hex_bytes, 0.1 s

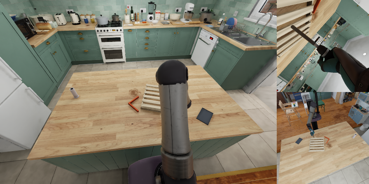R 260 551 635, 43 11 90, -90 13 41, 0, tips 35 64 103, 20 38 67, 5 37 67, -10 33 62, -22 31 60. Base. Camera 808, 0 71 71, 100 0 0

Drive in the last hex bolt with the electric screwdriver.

85070C7F87C48007F7FFF800800800800800800800800800800800800800800800800800800
